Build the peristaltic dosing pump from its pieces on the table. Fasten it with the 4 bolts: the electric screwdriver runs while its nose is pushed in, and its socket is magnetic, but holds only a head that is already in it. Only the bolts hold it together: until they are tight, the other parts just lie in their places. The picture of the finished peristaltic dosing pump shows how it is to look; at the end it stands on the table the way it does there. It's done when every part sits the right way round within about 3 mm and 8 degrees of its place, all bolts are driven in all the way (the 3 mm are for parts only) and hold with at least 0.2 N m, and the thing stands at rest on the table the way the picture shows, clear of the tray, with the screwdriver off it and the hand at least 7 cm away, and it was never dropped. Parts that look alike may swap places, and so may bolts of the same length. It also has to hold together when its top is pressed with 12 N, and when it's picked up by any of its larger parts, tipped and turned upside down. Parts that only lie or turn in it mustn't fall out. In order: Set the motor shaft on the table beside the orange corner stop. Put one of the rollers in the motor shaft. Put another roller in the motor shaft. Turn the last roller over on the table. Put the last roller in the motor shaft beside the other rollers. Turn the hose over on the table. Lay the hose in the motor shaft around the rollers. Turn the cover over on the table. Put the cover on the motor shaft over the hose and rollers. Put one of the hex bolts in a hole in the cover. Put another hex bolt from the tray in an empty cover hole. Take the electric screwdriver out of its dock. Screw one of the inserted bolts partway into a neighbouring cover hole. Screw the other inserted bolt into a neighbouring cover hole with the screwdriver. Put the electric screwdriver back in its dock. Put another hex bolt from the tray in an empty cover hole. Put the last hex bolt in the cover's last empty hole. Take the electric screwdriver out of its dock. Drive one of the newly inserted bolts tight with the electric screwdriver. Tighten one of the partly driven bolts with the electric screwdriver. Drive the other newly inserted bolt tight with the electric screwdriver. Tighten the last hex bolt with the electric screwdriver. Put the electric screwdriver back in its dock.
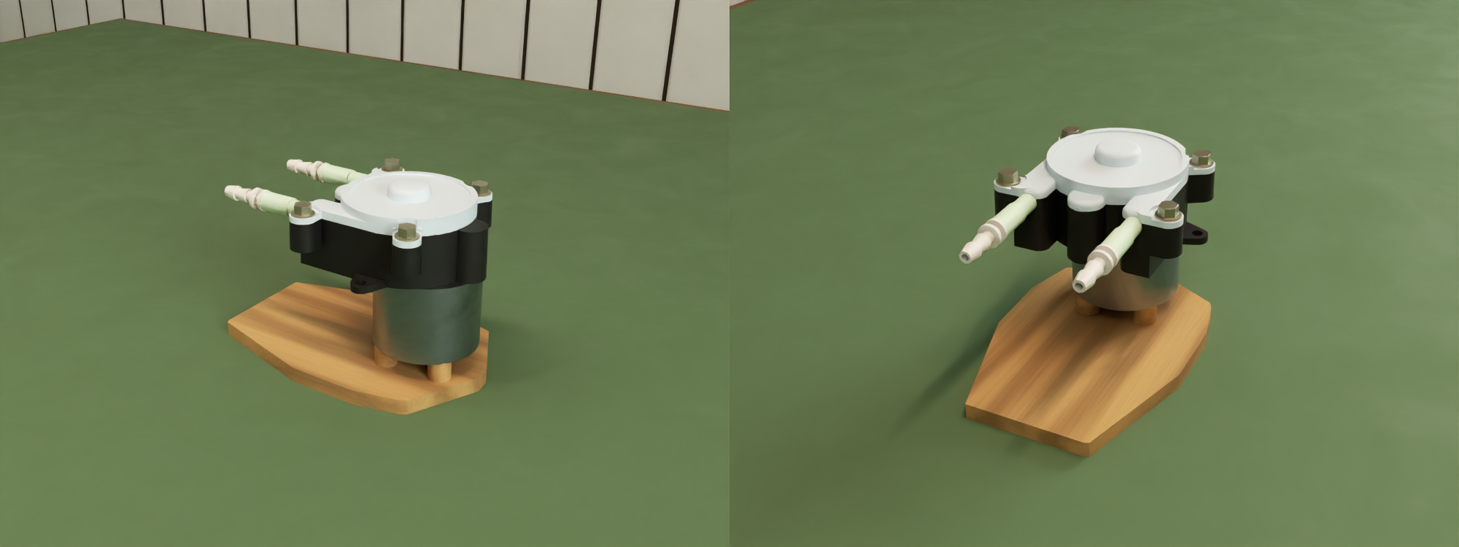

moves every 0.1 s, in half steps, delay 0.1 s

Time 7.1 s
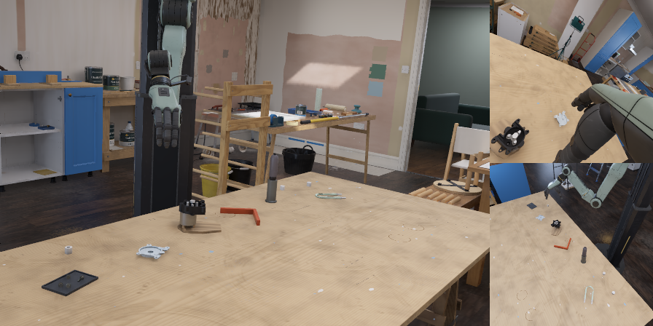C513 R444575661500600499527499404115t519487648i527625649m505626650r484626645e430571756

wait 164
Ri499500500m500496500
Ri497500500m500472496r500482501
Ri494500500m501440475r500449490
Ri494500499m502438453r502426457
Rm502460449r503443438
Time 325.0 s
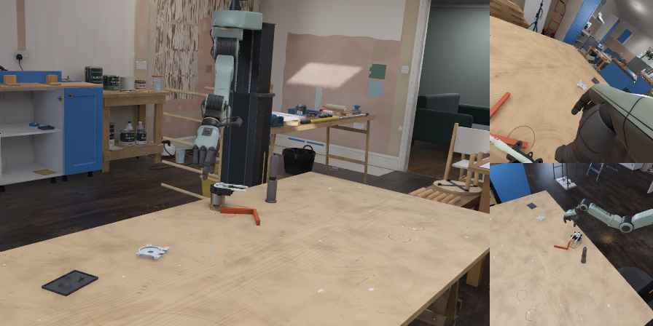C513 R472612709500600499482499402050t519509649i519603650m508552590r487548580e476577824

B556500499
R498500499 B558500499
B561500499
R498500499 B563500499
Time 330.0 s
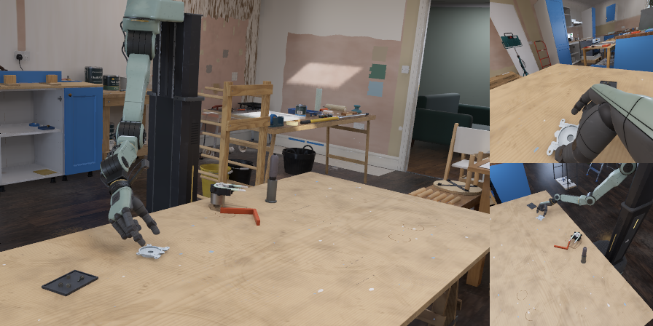C513 R439638612567572482474500403050t519509649i519603650m508552590r487548580e399589736

hold
R498500499
hold
hold
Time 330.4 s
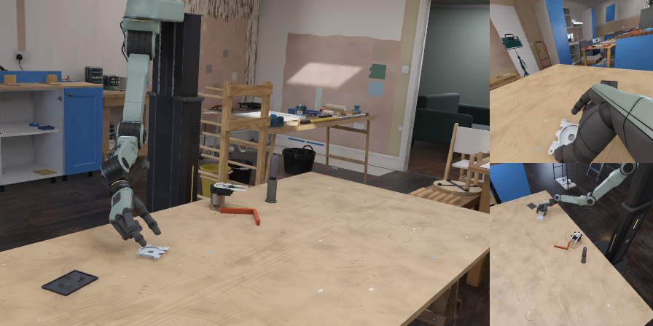C513 R439638612568571482474500403050t519509649i519603650m508552590r487548580e399589737

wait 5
R500502500
R501518498498500499500
R501536496
R503540497
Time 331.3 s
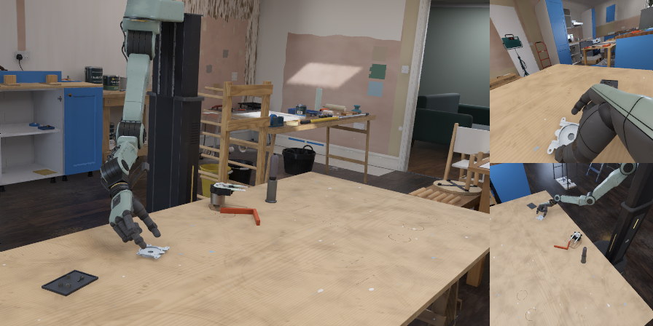C513 R439641612568571482474500403050t519509649i519603650m508552590r487548580e399589736

R503534499
R500520500
hold
hold
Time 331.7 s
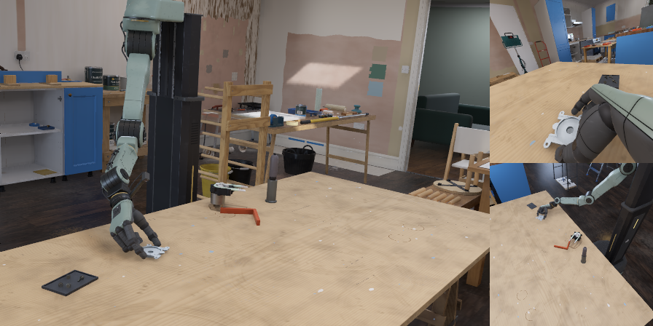C513 R440647611568571481474500403050t519509649i519603650m508552590r487548580e399587734

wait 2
R500502500
R500504500
hold
R500502500
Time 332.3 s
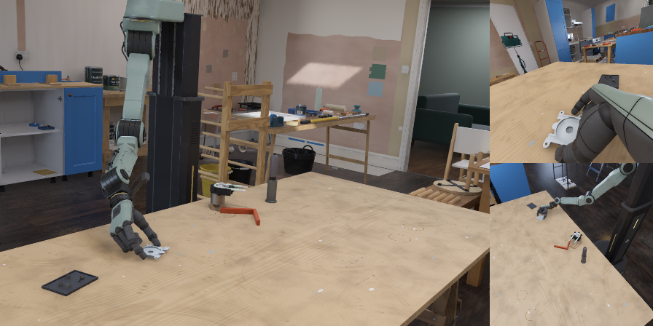C513 R439647611568571481474500403050t519509649i519603650m508552590r487548580e399587734

R500502500
R500502500
R500504500
R500504500
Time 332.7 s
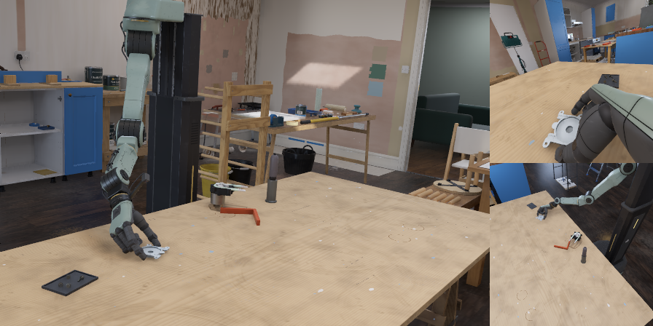C513 R439648611568571481474500403050t519509649i519603650m508552590r487548580e399587733

R500500500
hold
hold
hold
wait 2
